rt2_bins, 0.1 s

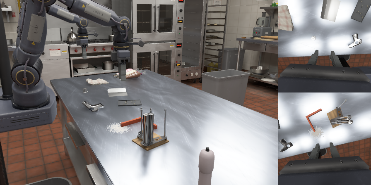R 432 -327 277, 0 -1 -100, -18 -98 1, 34. L 434 331 276, 0 -1 -100, -14 -99 1, 42. Base. Camera 34 -1294 529, 43 86 -30, 89 -45 0

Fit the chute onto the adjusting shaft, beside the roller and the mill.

0 128 128 128 128 128 128 176 128 128 128 128 128 128 158 129 138 128
